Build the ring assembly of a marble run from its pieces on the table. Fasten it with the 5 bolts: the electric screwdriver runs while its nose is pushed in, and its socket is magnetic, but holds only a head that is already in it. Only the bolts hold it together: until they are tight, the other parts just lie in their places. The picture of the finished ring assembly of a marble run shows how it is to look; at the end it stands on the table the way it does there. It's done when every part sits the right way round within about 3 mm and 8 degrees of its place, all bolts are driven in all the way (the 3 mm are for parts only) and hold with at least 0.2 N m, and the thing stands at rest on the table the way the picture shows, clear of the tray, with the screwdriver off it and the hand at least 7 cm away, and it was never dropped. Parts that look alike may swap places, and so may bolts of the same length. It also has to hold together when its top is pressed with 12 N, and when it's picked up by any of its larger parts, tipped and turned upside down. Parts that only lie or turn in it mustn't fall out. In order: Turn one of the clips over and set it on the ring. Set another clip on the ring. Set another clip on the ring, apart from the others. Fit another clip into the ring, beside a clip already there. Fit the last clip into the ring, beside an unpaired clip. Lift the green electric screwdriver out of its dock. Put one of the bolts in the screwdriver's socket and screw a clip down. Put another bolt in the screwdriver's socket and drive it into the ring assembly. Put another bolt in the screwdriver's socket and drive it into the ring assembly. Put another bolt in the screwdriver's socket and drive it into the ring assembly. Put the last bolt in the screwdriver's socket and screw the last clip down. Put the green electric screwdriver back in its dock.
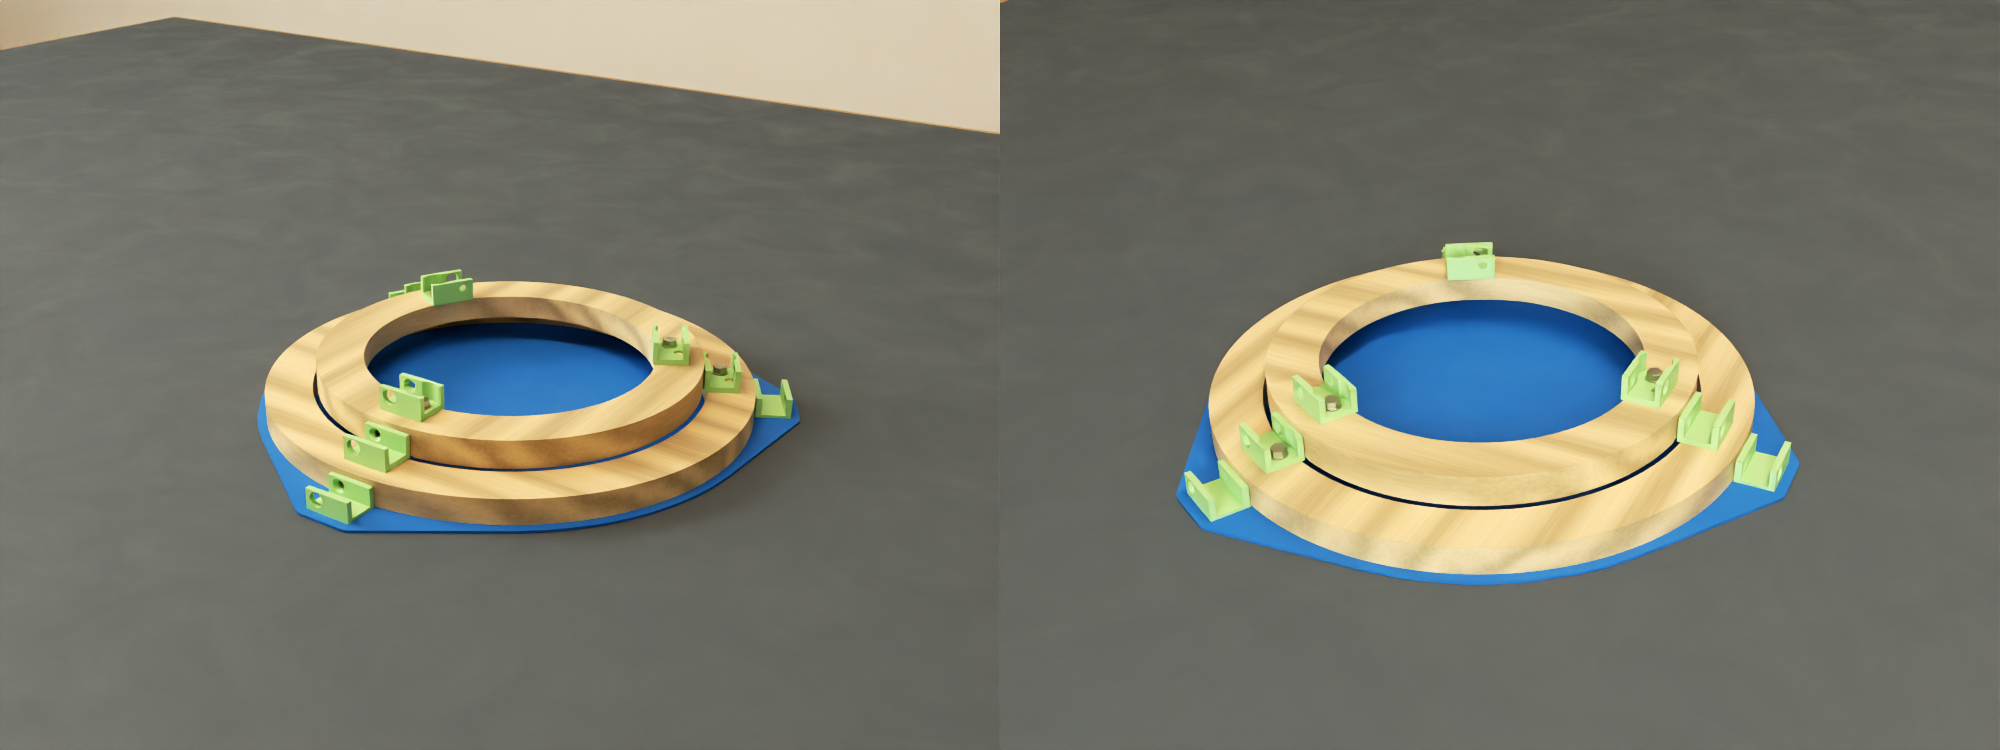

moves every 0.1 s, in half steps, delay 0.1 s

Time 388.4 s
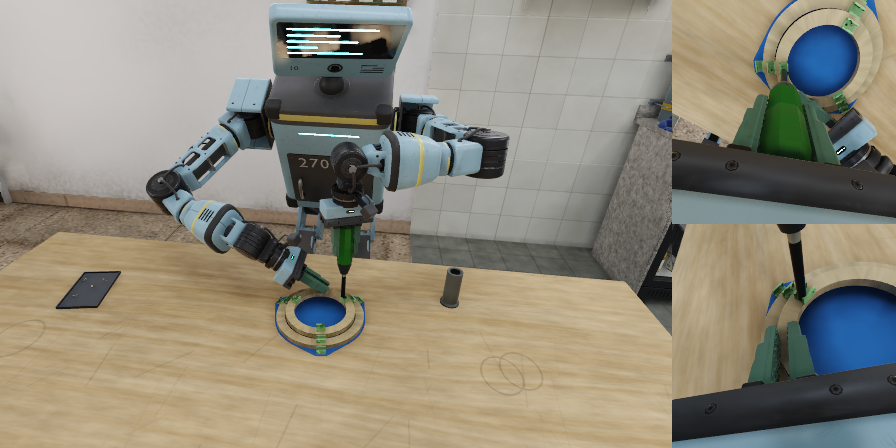C528 R498654453584554490488500401010e389613502 L508623445500600500404500471033e583568463

L500500500
L500494500
L500486500
L500472500
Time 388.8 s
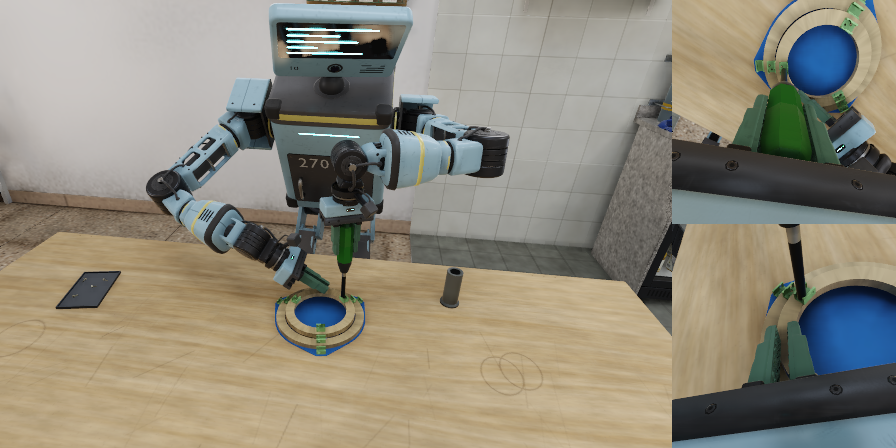C528 R498654453584554490488500401010e389613502 L508622445500600500404500471033e583567463

L500452500e499472503
L500452500
L500462500
L499476498
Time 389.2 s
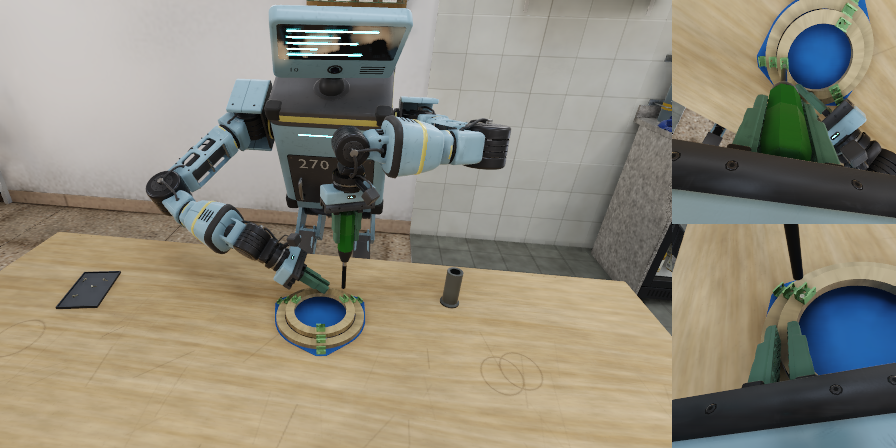C528 R498654453584554490488500401010e389614501 L508613445499600500404500471033e583563463

hold
hold
hold
hold
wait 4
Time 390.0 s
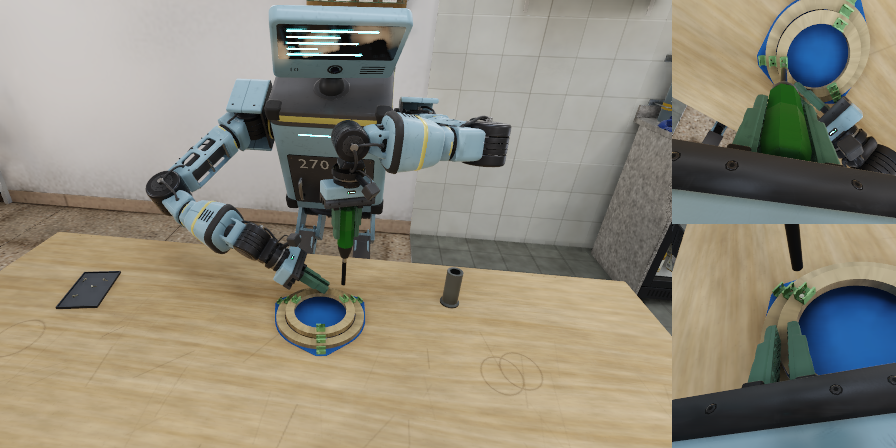C528 R498654453584554490488500401010e389613501 L508612445499600500404500471033e583562463

hold
hold
hold
hold
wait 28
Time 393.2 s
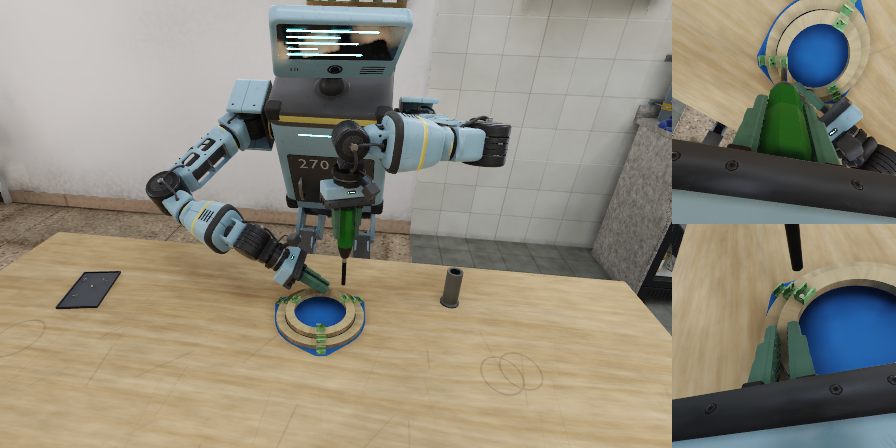C528 R498654453584554490488500401010e389614501 L508612445499600500404500471033e583562463

hold
hold
hold
hold
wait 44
